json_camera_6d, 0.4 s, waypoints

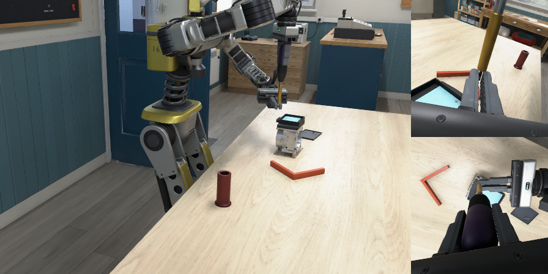R 272 -268 1504, -3 94 33, -24 -32 91, 35. L 266 -115 1567, 8 46 -88, -100 0 -9, 5. Base. Camera 1338, 3 -94 -33
{"right": {"position": [0.272, -0.268, 1.504], "rotation": [-0.970, 0.047, -0.240, -0.242, -0.325, 0.914], "gripper": 0.035}, "left": {"position": [0.266, -0.115, 1.567], "rotation": [0.041, -0.888, -0.459, -0.996, -0.001, -0.089], "gripper": 0.005}, "base": [0.000, 0.000, 0.000]}

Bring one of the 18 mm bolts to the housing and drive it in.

{"right": {"position": [0.272, -0.270, 1.504], "rotation": [-0.970, 0.048, -0.239, -0.242, -0.325, 0.914], "gripper": 0.025}, "left": {"position": [0.266, -0.115, 1.568], "rotation": [0.041, -0.887, -0.460, -0.996, 0.000, -0.089], "gripper": 0.031}, "base": [0.000, 0.000, 0.000]}
